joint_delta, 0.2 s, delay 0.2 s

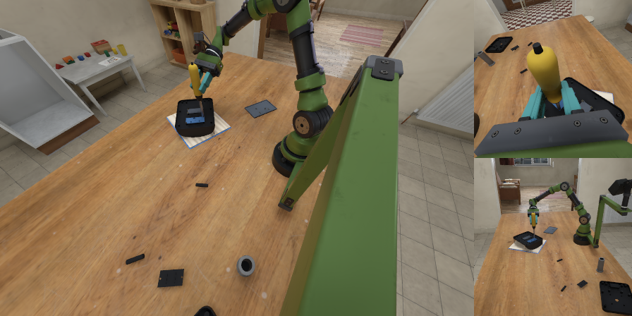R joints 31 32 12 92 16 102 23, 429 9 204, 2 85 -53, 100 -3 0, 33. Camera 16 436 537, 29 -51 -81, -87 -49 0

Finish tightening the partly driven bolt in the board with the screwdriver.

R502502500505502497495490
